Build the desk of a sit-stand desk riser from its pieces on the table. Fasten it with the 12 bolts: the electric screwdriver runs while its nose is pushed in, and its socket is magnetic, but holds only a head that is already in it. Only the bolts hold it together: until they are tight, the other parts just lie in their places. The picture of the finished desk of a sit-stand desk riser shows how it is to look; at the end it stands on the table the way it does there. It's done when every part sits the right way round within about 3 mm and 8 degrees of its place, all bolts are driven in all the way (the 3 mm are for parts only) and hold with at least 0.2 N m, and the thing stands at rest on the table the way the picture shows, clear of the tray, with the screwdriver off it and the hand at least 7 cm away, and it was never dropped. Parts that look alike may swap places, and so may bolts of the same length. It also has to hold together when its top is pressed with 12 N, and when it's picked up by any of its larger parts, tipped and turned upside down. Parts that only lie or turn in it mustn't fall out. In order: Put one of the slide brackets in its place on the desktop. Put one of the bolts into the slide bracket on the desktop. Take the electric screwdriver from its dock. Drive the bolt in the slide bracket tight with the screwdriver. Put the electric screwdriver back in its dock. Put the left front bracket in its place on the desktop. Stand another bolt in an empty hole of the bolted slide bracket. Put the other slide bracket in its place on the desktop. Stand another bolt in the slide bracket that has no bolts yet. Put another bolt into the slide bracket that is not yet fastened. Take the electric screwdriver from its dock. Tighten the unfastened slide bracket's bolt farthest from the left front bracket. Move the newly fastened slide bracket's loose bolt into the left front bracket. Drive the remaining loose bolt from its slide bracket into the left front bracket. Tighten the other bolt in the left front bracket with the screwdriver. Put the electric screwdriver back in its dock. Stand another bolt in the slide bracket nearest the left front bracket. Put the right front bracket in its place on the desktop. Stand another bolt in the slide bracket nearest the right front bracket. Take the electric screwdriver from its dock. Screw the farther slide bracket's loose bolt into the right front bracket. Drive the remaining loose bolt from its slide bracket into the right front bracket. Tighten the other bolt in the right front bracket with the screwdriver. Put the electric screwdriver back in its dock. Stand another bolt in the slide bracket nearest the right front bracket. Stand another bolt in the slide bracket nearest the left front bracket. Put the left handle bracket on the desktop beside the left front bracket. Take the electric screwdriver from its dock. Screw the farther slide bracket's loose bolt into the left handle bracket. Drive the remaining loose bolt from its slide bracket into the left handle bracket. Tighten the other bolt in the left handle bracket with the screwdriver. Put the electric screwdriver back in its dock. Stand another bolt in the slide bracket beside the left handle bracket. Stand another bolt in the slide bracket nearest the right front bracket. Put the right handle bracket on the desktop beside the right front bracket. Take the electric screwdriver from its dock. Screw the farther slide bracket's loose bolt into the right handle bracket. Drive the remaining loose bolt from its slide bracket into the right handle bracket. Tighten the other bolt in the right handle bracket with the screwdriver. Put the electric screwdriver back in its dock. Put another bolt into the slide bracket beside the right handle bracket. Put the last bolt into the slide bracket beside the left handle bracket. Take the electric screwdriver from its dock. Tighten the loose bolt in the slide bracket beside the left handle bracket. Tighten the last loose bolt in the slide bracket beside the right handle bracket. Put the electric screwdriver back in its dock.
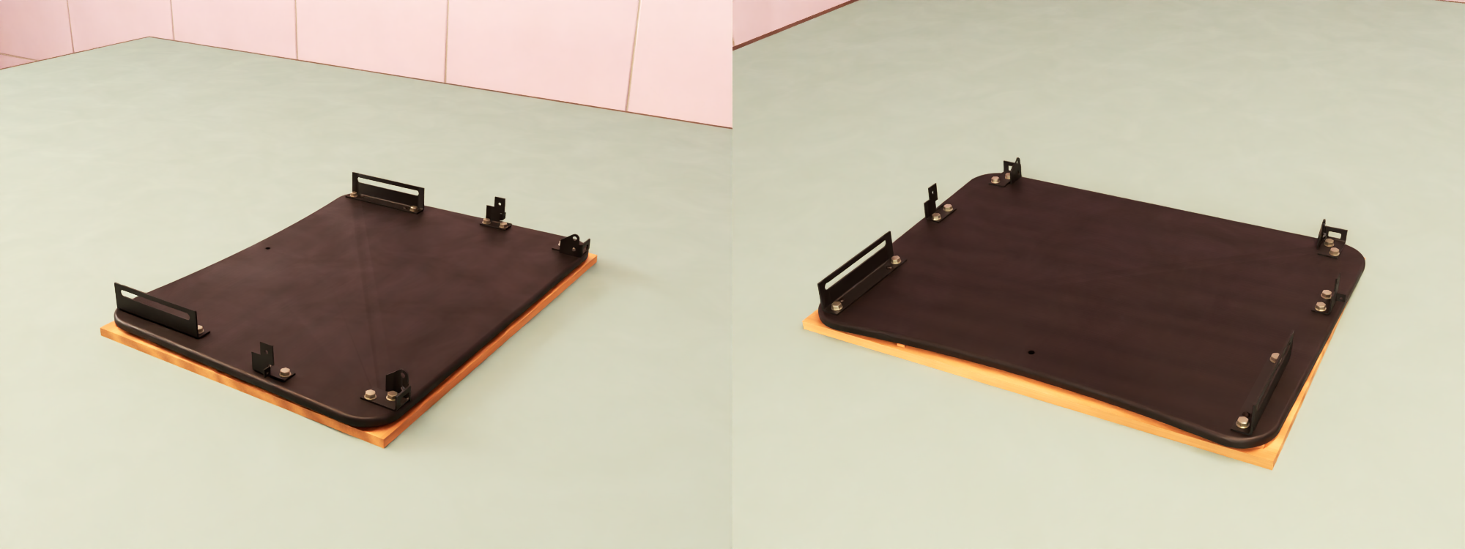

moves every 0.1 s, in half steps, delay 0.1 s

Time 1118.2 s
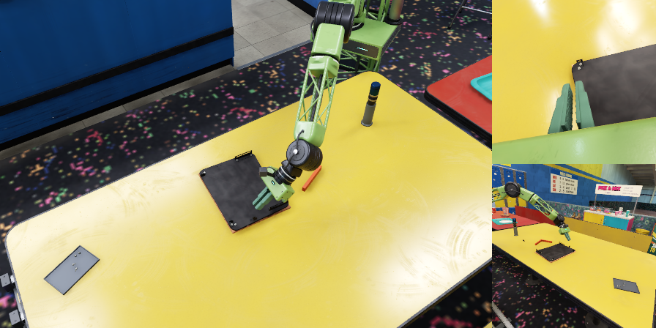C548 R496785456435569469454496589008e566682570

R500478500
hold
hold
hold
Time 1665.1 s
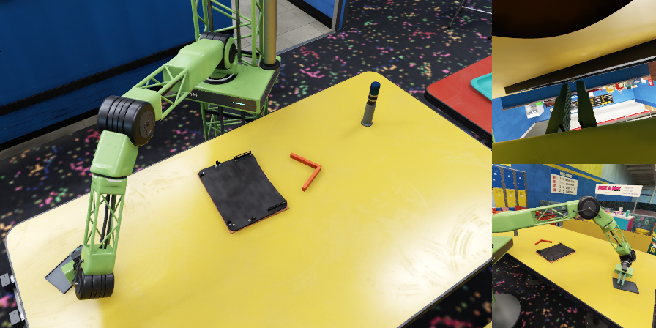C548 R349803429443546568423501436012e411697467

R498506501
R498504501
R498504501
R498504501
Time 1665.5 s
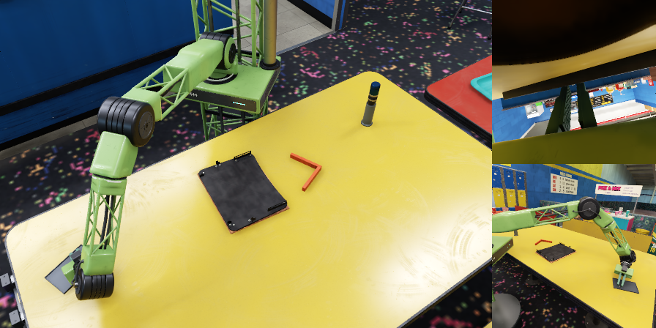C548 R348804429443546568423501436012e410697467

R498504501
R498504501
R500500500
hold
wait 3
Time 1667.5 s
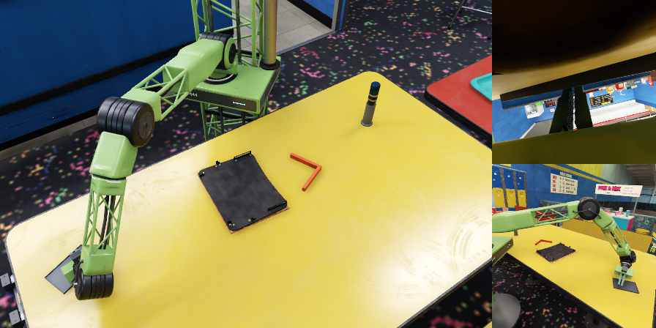C548 R348804429443546568423501436005e410697467

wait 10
R500496500
R500486500
R501472502
R499454503
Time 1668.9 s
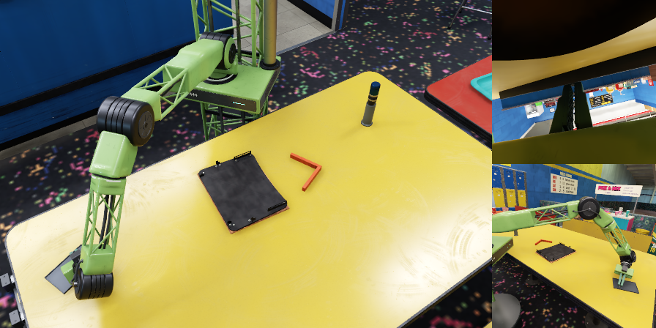C548 R348803429443546568423501436005e410696468

R498442501
R501442502
R503448501
R500460500
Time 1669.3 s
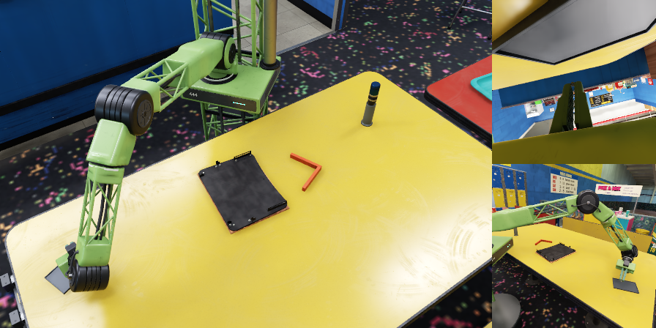C548 R348792430443546568423500436005e411688470

R499474498503502501500
R500488500
R500496500
hold
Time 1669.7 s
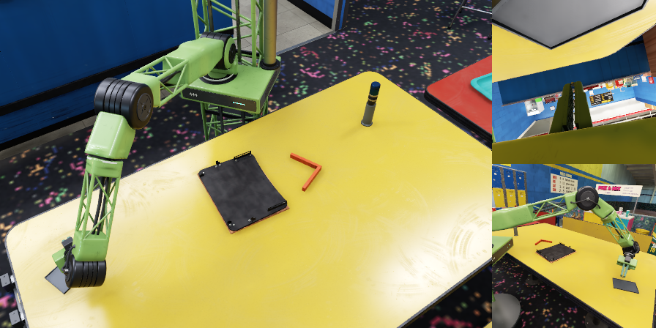C548 R348786430444545569423501436005e411684471

hold
hold
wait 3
B497502500
B491507500
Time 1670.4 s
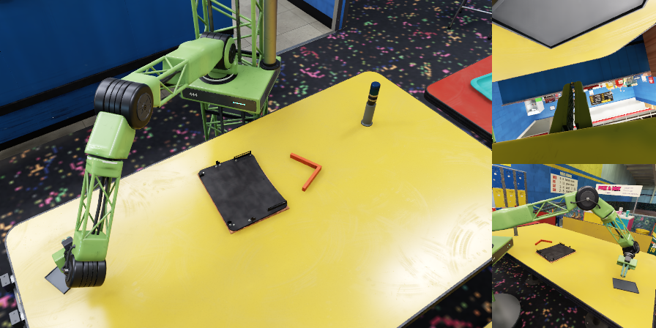C548 R348786430444545569423501436005e411684471

B483514500
B475520500
R501500502498498501500 B468525500
B462530500
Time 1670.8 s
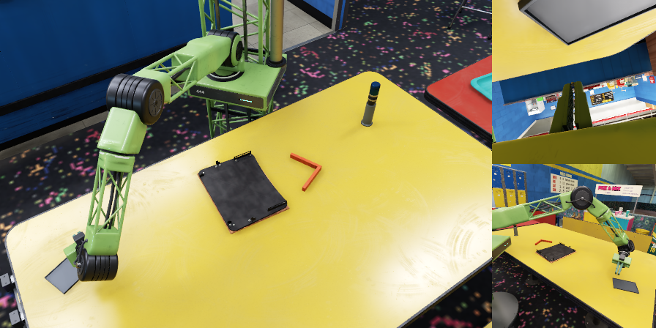C548 R357786435443545569423501436005e418684476

B457535500
B453539500
B449541500
B447542500
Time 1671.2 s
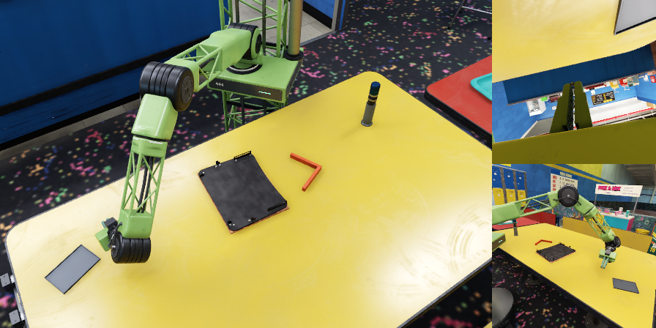C548 R378786449443545568423500436005e438684488

B447543500
B447542500
B448541500
B451540500
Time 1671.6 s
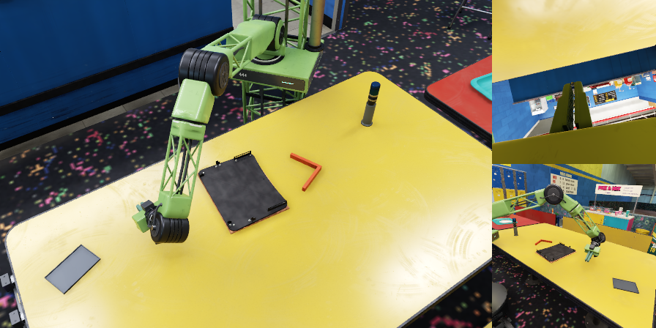C548 R403786465443545568423500436005e463684504

B455537500
B459533500
B464529500
B471524500
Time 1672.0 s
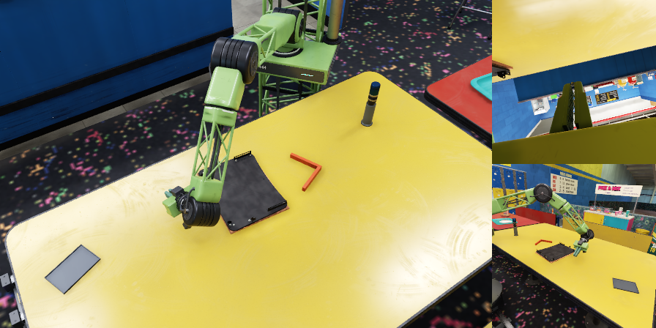C548 R424786478443545568423500436005e485684518

B478518500
B485511500
B493506500
hold
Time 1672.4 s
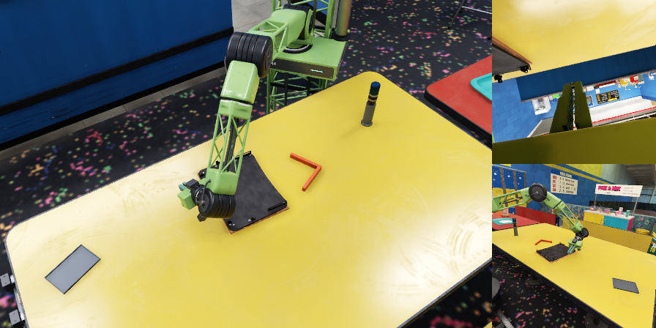C548 R433785484443546568423500436005e496684525

hold
hold
hold
hold
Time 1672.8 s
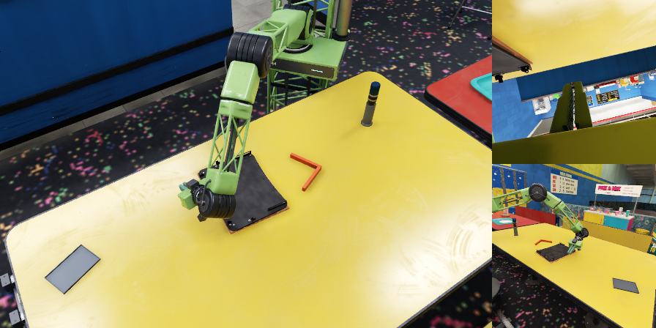C548 R433786483443546568423500436005e497684525

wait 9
R502500499
R507498497496500497500
R515496495495500494500
R529492495489500487500
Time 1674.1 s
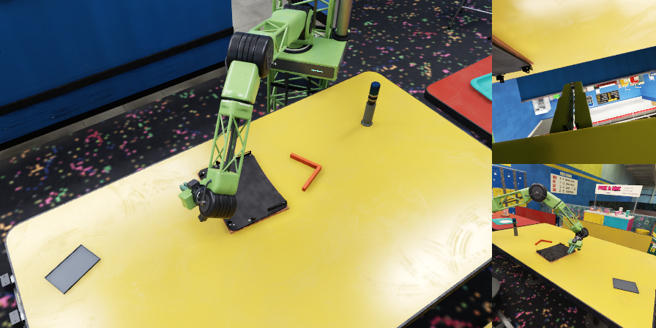C548 R434786483443546568423500436005e497683525

R541492494482498482500
R550490494477498475500
R556494491476500474500
R559498489476502474500
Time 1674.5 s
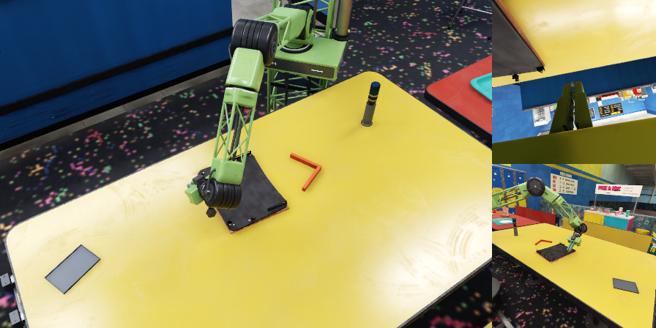C548 R442784482449561561424502435005e501673529

R563496488474502475500
R563498488472502474500
R563498488472502474500
R563502488474504475500
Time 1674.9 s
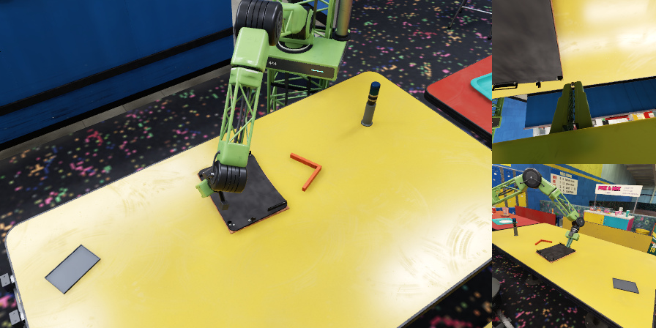C548 R455783479462579548424504435005e504660534

R565502489474506475500
R569504487473506475500
R571506486471506476500
R572510483472508478500
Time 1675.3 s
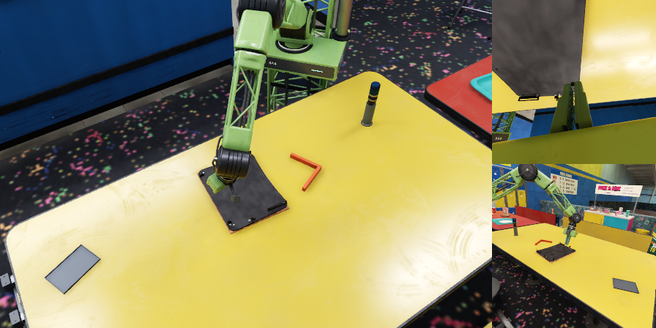C548 R469784477479592532423505436005e507650540

R575514484472510478500
R579516484473512480500
R581518484471512481500
R583524483472514483500
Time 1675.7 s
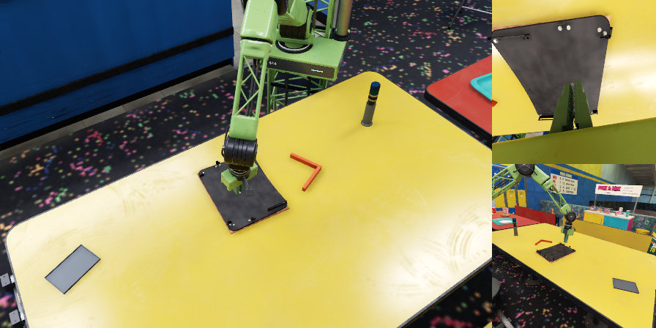C548 R486787473495599513419503441005e510643544

R581528484473514484500
R577532485476514487500
R565530489480512492500
R545528492487508495500
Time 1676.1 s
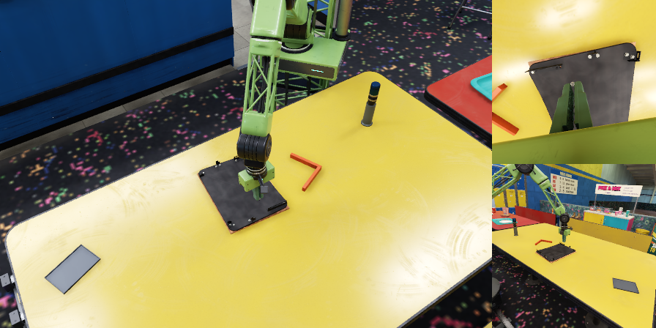C548 R503793470505600493414501449005e516640545

R524526495492506497500
R508518498
hold
hold
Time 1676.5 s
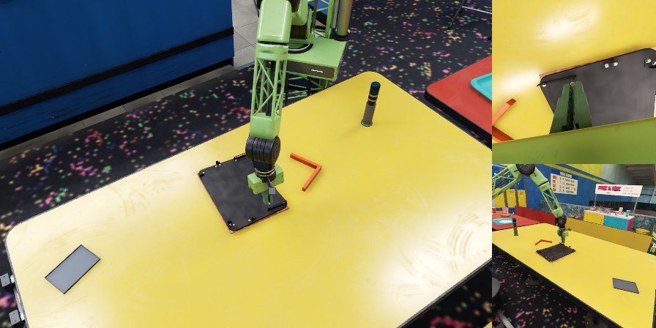C548 R509798469507599486412500453005e519641543

R500500500
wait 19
R500504500
R500508500
R500512500
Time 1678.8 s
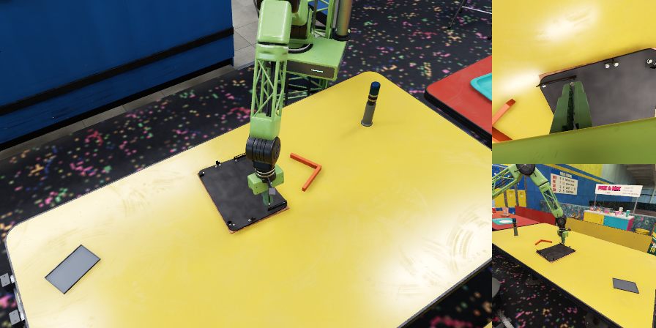C548 R509798468507599486412500453005e519642543

R500510500
R500510500
R498510501
R498512501
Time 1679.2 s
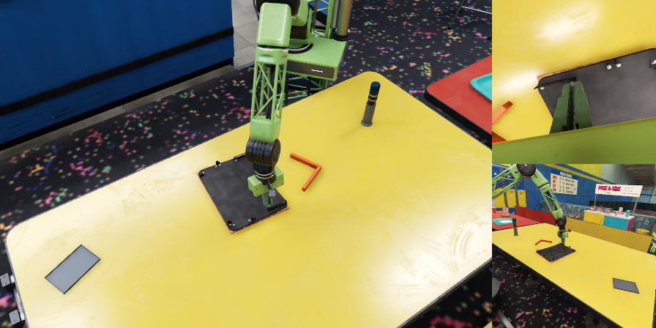C548 R509801468507599486412500453005e518643542

R498512501
R500512500
R500510500
R499506498
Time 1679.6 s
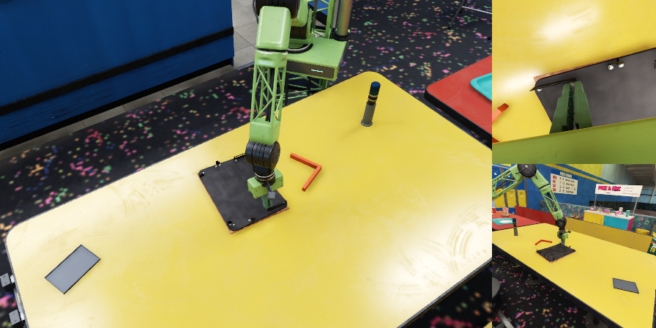C548 R509803469507599486412500453005e518645541

R499504498
R502502499
R503500501
R501500502
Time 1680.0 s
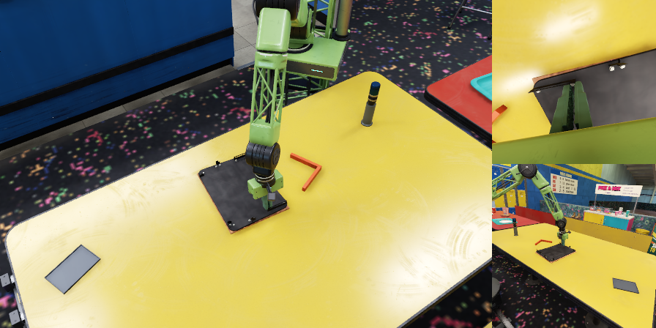C548 R509804468507599486412500453005e518646540

R499500503
R498502501
R497500499
R497502499
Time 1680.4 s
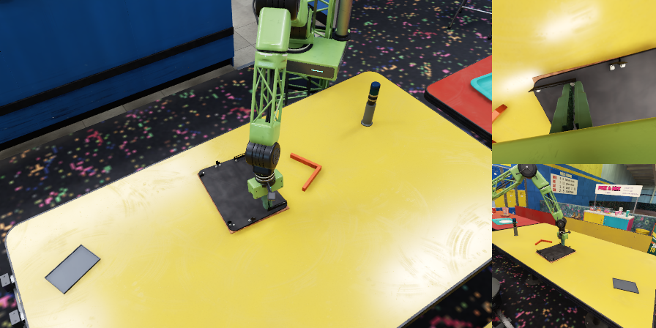C548 R509804469507599486412500453005e518646540

hold
R502502499
R504502498
R503502501
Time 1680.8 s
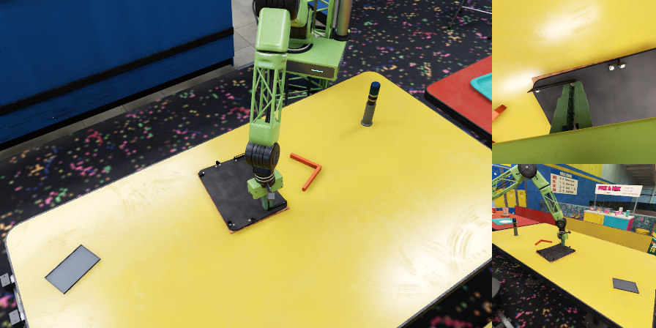C548 R509804469507599486412500453005e518646540

R500500500
hold
R501500497
hold
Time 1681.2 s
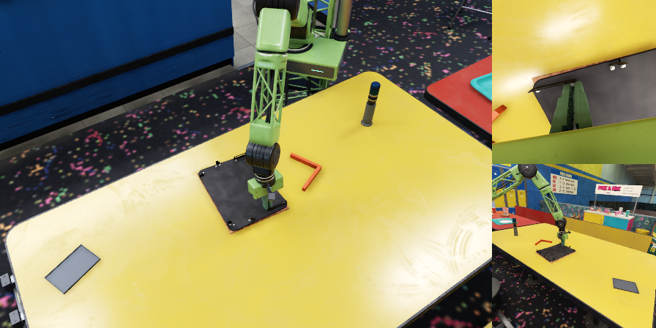C548 R509804469507599486412500453005e518646540

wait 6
R500500500
R500498500
hold
R498498501
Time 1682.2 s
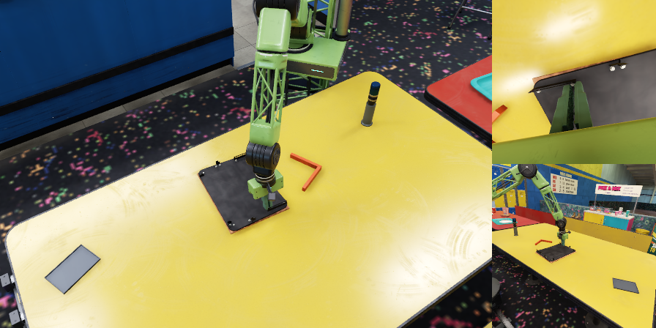C548 R509804468507599486412500453005e518646540

hold
hold
R500502500
hold
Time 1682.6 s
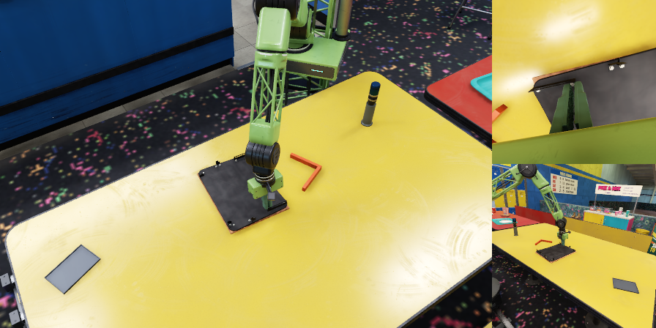C548 R509804469507599486412500453005e518646540

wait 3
R499500498
hold
R500502500
hold
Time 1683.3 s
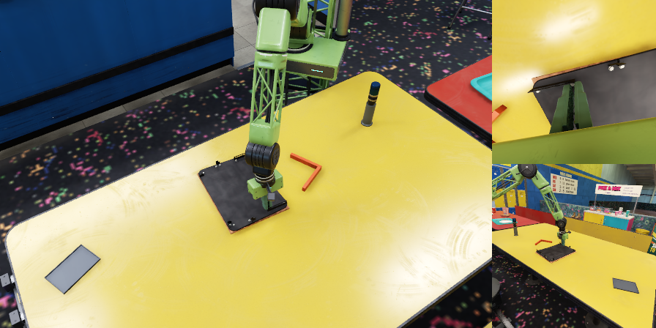C548 R509804468507599486412500453005e518646540

R501502502
hold
R501504502
R500500500
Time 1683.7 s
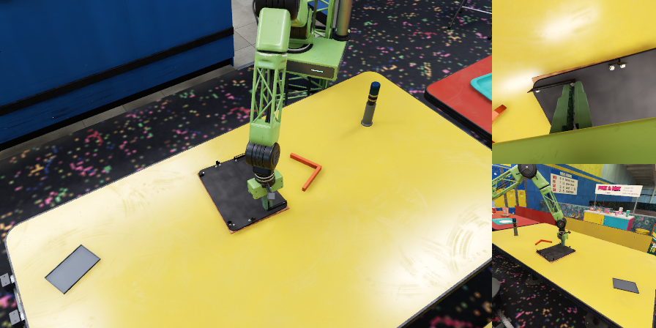C548 R509804469507599486412500453005e518646540

hold
R501498497
hold
hold
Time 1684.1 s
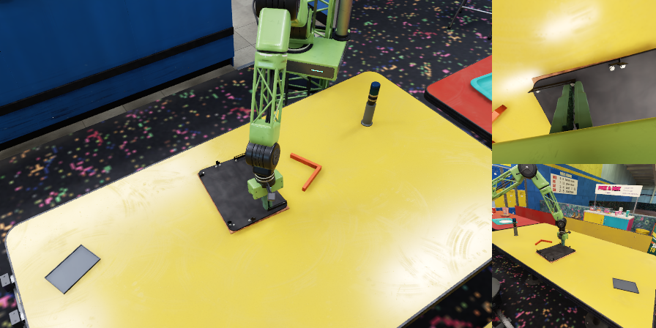C548 R509804468507599487412500453005e518646540

hold
R500500500
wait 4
R500498500
hold
R501498502
R502500504
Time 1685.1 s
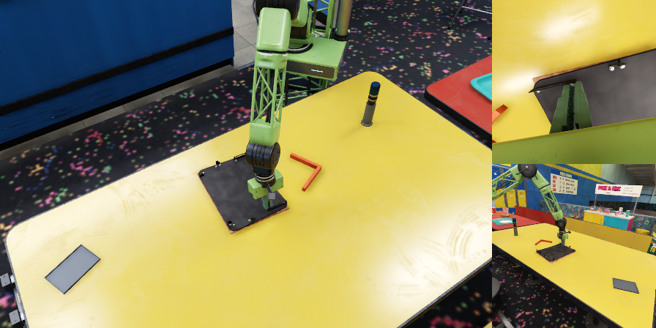C548 R509804468507599486412500453005e518646540

R501502502
hold
R498502501
hold
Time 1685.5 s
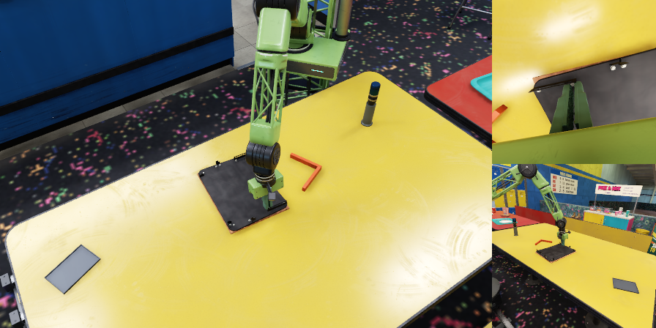C548 R509804469507599486412500453005e518646540

R499502498
hold
hold
hold
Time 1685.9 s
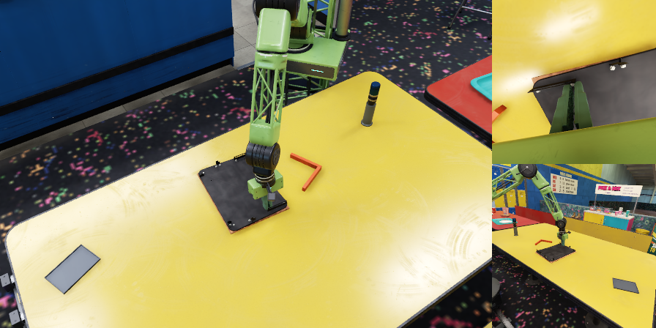C548 R509804469507599486412500453005e518646540

R501500502
R501502502
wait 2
R498502501
hold
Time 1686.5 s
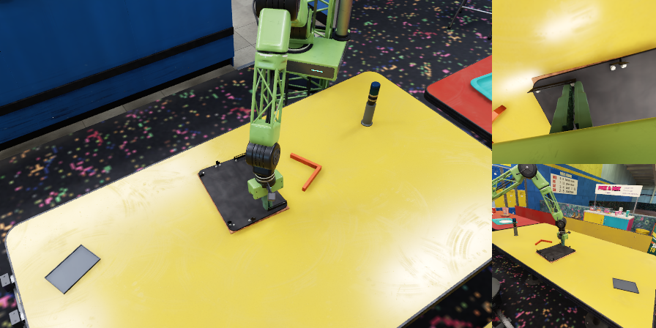C548 R509805469507599486412500453005e518646540

R500500500
hold
R502500499
hold
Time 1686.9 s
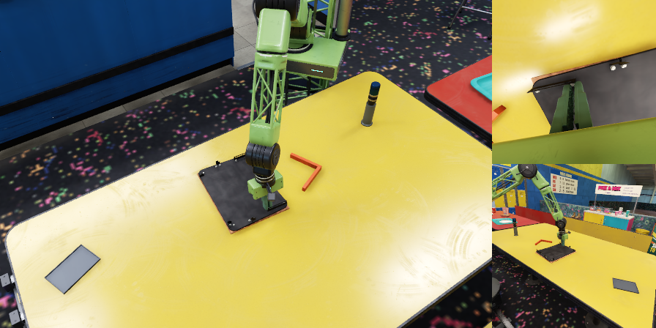C548 R509805469507599486412500453005e518646540

R500502500
hold
R500502500
R500502500
R498502501
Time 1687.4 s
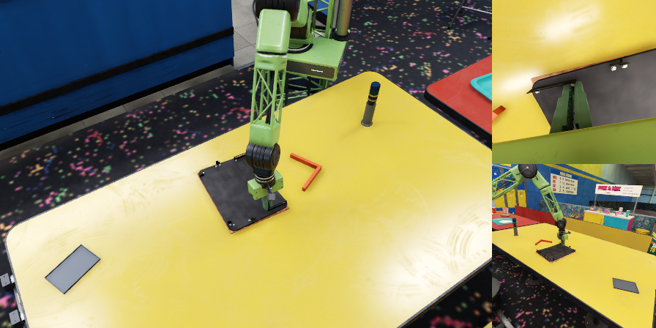C548 R509805469507599486412500453005e518646540

R498502501
R500502500
R500504500
hold
R500504500
R500500500
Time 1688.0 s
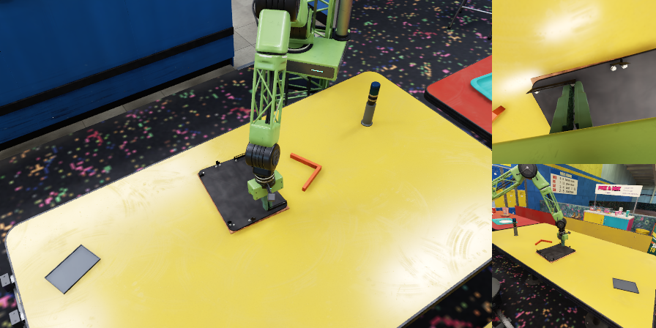C548 R509805469507599486412500453005e518647539

R500502500
R499502498
hold
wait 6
R499502498500500500500
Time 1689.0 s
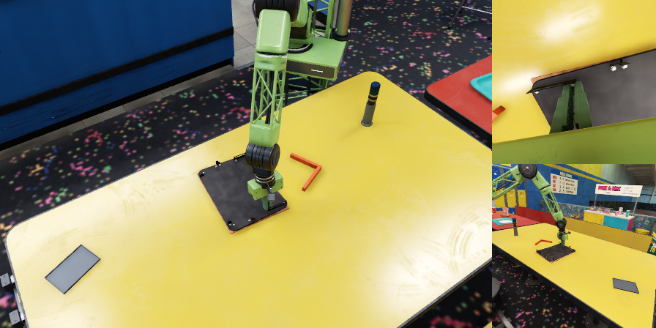C548 R509805469507599487412500453005e518647539

R500500500
hold
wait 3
R500500500500500500514
R500500500500500500504
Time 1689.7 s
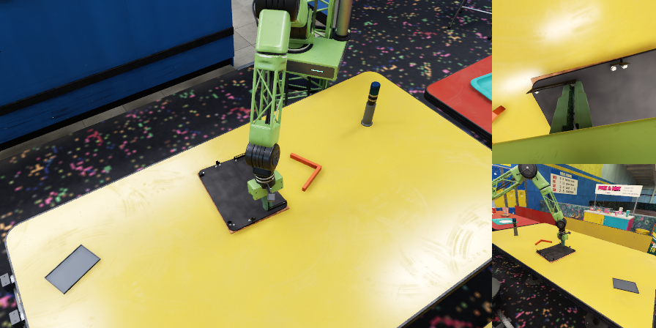C548 R509805469507599486412500453005e518647539

hold
hold
hold
hold
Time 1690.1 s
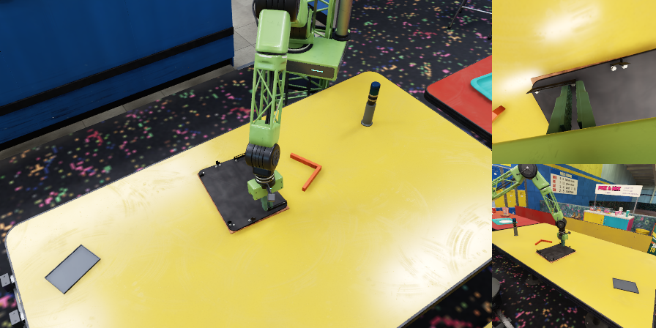C548 R509805469507599487412500453010e518647539

hold
hold
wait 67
R500496500
R500482500
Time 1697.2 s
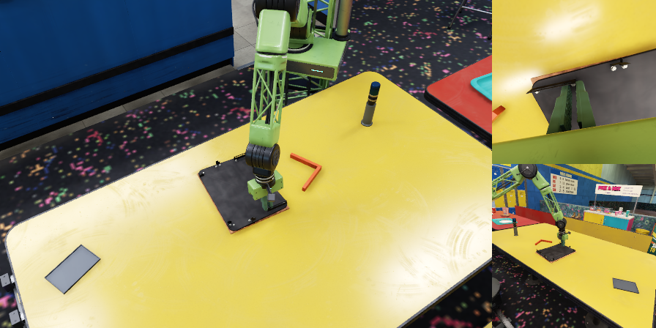C548 R509805469507599487412500453010e518647539

R500464500
R499448503
R500438504
R502430504
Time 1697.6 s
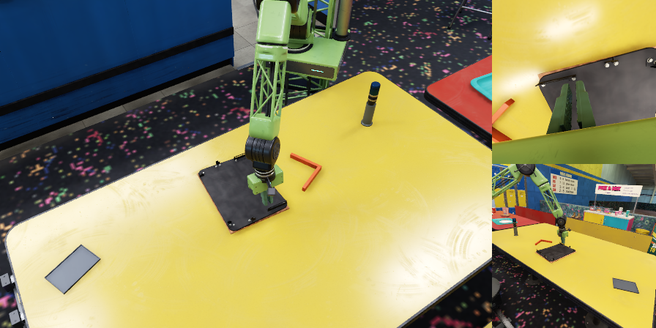C548 R509797469507599486412500453010e518642543

R503434501
R502448499
R499468498
R499484498
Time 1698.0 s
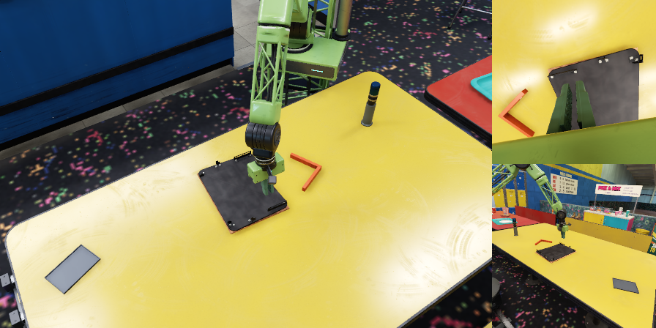C548 R509784469507599486412500453010e520633549

R500496500
hold
hold
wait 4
R498500501 B497502501
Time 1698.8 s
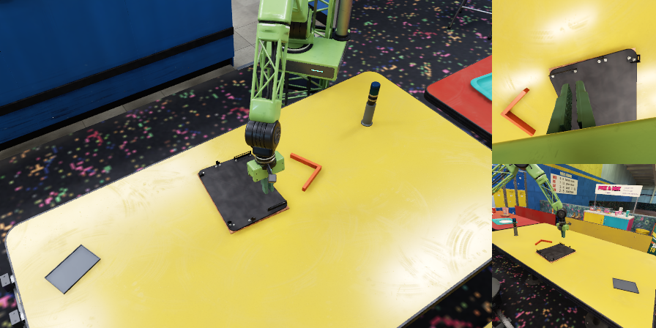C548 R509783469507599486412500453010e520632550

B490507504
B481515508
B471524512
R503500501 B463530515
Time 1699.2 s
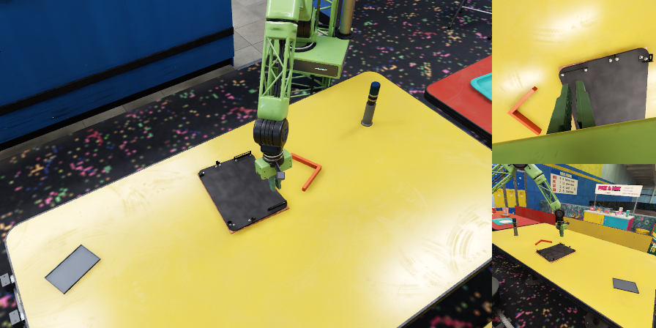C548 R518783472508599487412500452010e526632553

B458535517
B455540519
B452543521
B452543521
